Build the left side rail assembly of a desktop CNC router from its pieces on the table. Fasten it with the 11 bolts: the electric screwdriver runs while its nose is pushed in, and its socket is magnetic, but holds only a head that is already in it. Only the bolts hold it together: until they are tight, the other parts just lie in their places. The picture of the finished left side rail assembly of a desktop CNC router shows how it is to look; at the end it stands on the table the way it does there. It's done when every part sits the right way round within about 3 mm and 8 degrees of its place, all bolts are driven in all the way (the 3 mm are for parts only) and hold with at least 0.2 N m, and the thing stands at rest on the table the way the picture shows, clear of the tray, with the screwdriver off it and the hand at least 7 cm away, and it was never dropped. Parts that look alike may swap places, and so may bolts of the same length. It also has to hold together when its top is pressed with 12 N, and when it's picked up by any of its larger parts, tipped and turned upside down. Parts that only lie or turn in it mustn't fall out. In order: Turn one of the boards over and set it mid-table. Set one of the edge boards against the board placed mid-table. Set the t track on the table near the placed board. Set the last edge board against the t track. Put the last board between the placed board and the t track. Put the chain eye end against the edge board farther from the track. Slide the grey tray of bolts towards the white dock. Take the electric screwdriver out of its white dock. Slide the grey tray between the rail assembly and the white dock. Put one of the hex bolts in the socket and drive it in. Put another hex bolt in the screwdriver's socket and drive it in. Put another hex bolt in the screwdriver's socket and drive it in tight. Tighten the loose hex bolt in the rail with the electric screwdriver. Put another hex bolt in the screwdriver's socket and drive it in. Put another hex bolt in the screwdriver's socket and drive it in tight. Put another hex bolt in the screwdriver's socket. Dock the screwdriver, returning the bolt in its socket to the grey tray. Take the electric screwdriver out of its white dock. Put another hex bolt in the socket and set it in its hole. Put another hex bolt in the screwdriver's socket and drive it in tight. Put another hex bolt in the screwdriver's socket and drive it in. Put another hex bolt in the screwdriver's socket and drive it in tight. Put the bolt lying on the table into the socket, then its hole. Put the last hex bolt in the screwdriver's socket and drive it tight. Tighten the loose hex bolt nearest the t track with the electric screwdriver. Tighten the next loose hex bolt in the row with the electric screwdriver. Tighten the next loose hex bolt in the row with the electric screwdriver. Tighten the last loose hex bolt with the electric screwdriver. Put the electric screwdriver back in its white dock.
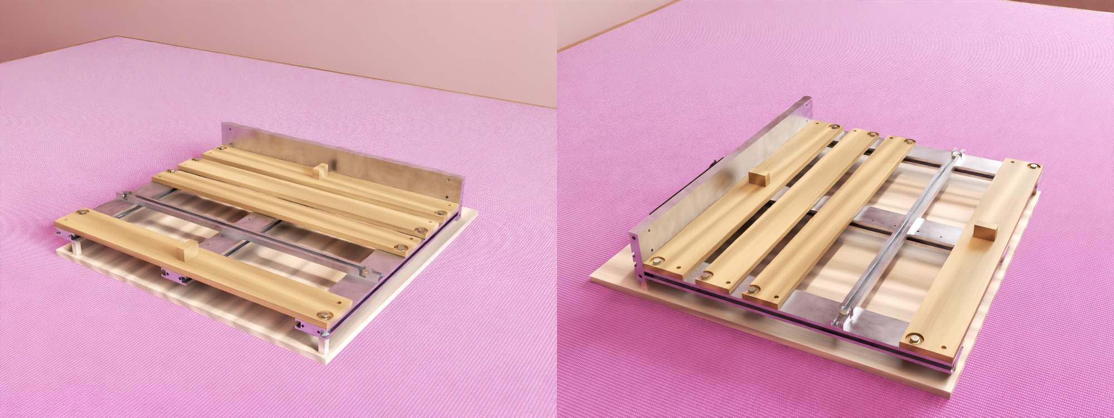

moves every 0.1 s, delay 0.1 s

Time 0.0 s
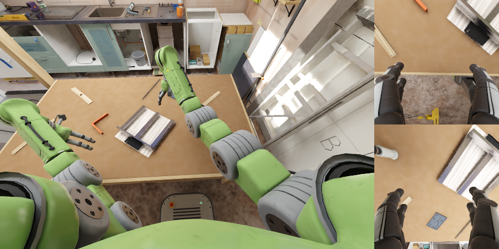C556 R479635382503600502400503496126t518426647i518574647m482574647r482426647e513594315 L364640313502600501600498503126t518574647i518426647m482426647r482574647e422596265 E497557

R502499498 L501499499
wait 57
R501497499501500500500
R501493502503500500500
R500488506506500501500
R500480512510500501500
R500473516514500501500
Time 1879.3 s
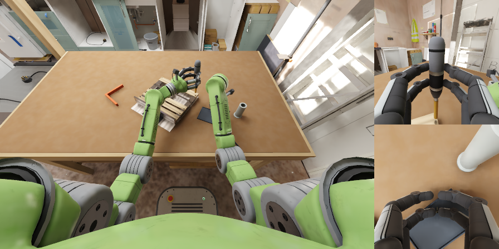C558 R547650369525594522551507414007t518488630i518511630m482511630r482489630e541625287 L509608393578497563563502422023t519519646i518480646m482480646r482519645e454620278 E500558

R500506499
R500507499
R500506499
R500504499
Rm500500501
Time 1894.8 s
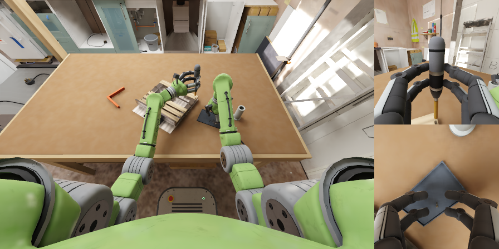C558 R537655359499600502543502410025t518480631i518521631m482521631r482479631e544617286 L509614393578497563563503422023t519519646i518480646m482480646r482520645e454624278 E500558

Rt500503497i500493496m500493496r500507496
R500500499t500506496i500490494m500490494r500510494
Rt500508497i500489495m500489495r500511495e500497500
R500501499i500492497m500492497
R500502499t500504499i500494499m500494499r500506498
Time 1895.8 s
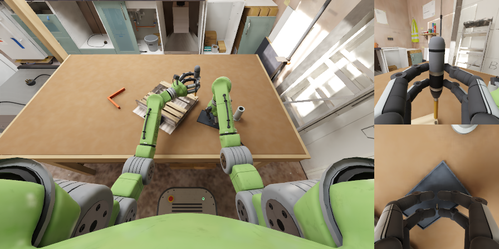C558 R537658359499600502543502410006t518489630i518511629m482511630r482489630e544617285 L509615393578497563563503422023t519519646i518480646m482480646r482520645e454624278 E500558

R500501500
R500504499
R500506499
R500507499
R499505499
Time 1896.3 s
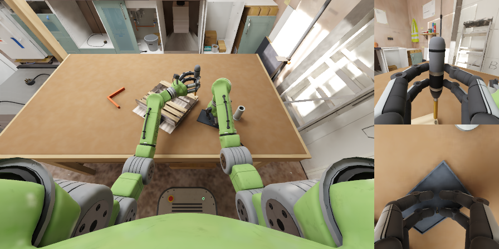C558 R538661360499600502543502410009t518488630i518512630m482512630r482488630e544619285 L509614393578497563563503422023t518519646i518480646m482480646r482519645e454625278 E500558

R499503498
hold
R500501498m500500501
Rr500499501
Lt501469484
hold
Rm500501501
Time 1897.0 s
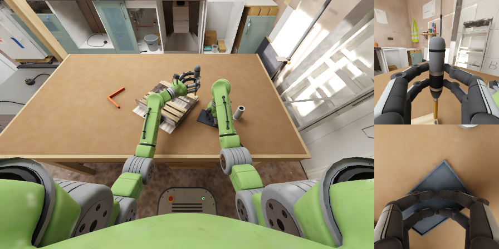C558 R537661360499600503543503410009t518488630i518512630m482512630r482488630e544620285 L509614393578497563563503422023t518519646i518480646m482480646r482519645e454625278 E500558

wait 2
Rr500499501
Rm500501502r500499502
Rt500505500i500495500m500496501r500504501
hold
Rt500505500m500495500r500505500
Rt500504500i500495500m500495500r500505500
Rt500499500i500499500m500499500r500501500
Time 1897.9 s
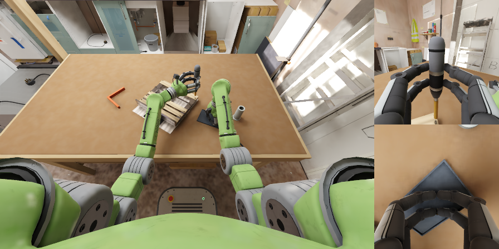C558 R537661360499600503543503410000t518493630i518508630m482508630r482492630e544620285 L509614393578497563563503422023t519519646i518480646m482480646r482520645e454625278 E500558

Rt500500499i500497499m500498499r500502499
Ri500497498
Ri500498498
Rt500501499
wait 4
Lt499470484
hold
Re500490497
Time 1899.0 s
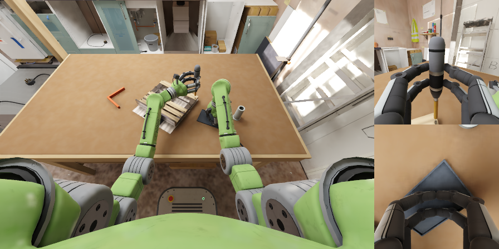C558 R537661360499600503543503410000t518493630i518506630m482507630r482493630e544620285 L509614393578497563563503422023t518519646i518480646m482480646r482519645e454625278 E500558

Le500499501
R500500498
R499497498
R499496499
hold
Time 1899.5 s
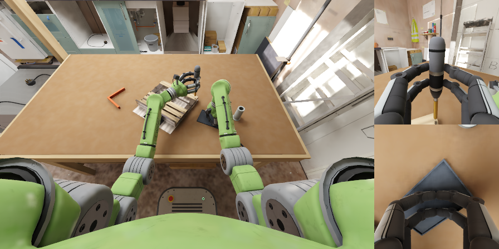C558 R537662359499600502543503410000t518493630i518506630m482507630r482493630e544619284 L509615393578497563563503422023t518519646i518480646m482480646r482519645e453626278 E500558

Rm500498499r500502499
hold
Lt501469484
hold
hold
hold
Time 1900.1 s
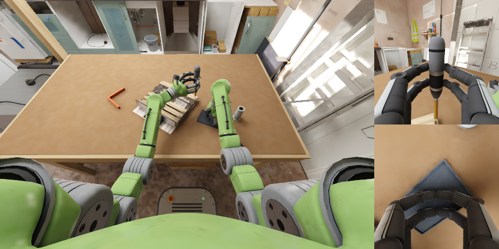C558 R537662359499600502543502410000t518493630i518506630m482507630r482493630e544618284 L509615393578497563563503422023t519519646i518480646m482480646r482519645e454626278 E500558

R501496499t500503498i500495497m500494497r500506497
R501492499t500506496i500491494m500490494r500510494
R500489499t500507496i500490494m500489493r500511493
R500488499
R500491500
hold
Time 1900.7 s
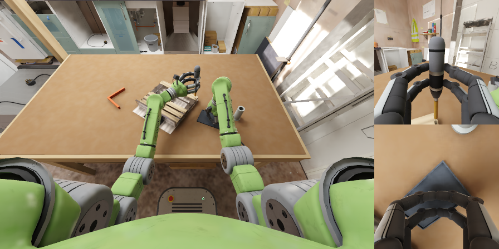C558 R537658359499600502543503410000t518494629i518505629m482507630r482493630e544616285 L509615393578497563563503422023t519519646i518480646m482480646r482519645e453626278 E500558

R500499499
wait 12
Lt499469484
Lm501543474
Lm501543474
Lt500469484m501543474
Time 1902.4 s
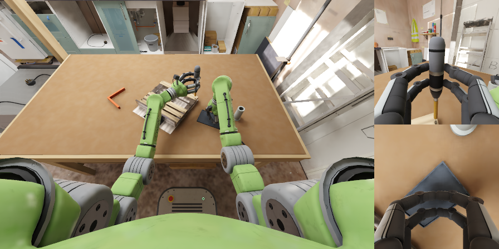C558 R537657360499600502543502410000t518494629i518505629m482507630r482493630e544616285 L509615393578497563563503422023t518519646i518480646m482480646r482519645e454626278 E500558

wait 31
Lr500458475
R500497499501500501500
R500492499501501502500
R501486499503503505500
R501479499506507511500
R501474499508511518500
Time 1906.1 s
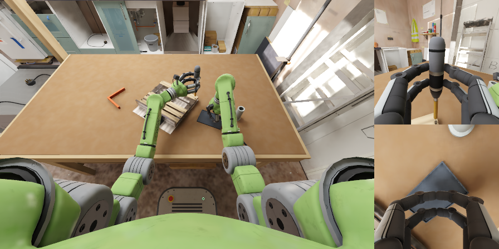C558 R537653360494600506540508409000t518494629i518505629m482507630r482493630e545615284 L509615393578497563563502422023t518519646i518480646m482480646r482519645e454626278 E500558

R502470500509514523500
R502470500509515526500 L502495497
R503471501509515527500 L505490496
R503473501507514528500 L509482491500499500500
R501474499506513530500 L514472485
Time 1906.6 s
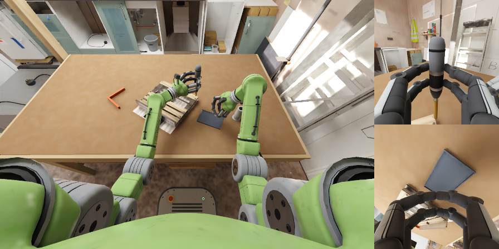C558 R537636361456585529505534406000t518494629i518505629m482507630r482493630e552615276 L511613392578497563563502422023t518519646i518480646m482480646r482519645e454626278 E500558

R501473498505512530500 L519464481
R501473498504511531500 L522458479500499500500
R501474500502510531500 L524456478t501469484
R501475502502508532500 L524456478
R500479506501506532500 L523456478
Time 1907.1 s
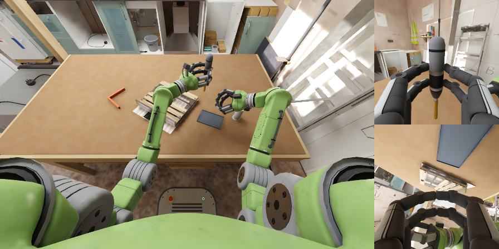C558 R537621362426548547465532412000t518494629i518505629m482506630r482493630e557618268 L522593382577497564564502423023t518519646i518480646m482480646r482519645e457621273 E500558

R498485511501505532500 L521456478500499499500
R496492515500504532500 L519461479
R494500518500502530500 L516470482
R493505518500501525500 L512481487501500500500
R494506514500501518500 L507491493
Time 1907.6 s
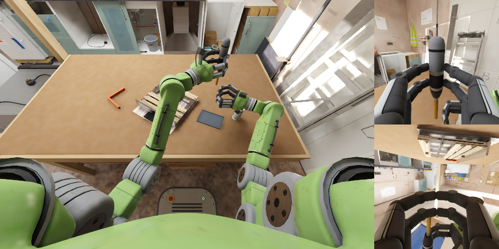C558 R536614370415501552448507415000t518494629i518505629m482506630r482493630e559622268 L532574372576497565565502424023t519519646i518480646m482480646r482520645e461614272 E500558

R496504507500500510500 L502497496
R497501502 L500498497500500500500
hold
hold
L499499499
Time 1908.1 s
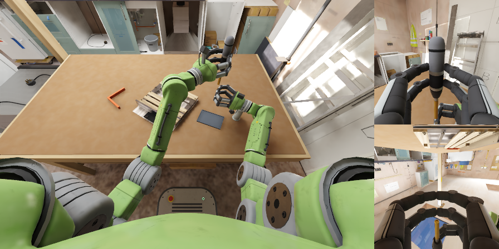C558 R535615373415490552448500415000t518494629i518505629m482506630r482493630e559624270 L534573371576497565565502424023t519519646i518480646m482480646r482520645e462614271 E500558

hold
hold
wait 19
L499501498t499469484
L499505498
L500508498
